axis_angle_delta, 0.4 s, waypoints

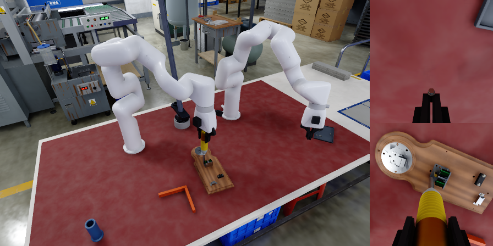R 375 -39 202, 0 -2 -100, 96 27 -1, 34. L 494 529 69, 20 -18 -96, 68 73 1, 2. Camera 1057 -404 858, -74 30 -60, 41 91 -6

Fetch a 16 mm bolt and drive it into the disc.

right position: -0.1 0.0 -0.5; rotation: 0.76 -0.65 0.00 0.5; gripper: 2.1
left position: 0.3 -4.1 0.1; rotation: -0.05 -0.17 -0.98 17.5; gripper: 0.0
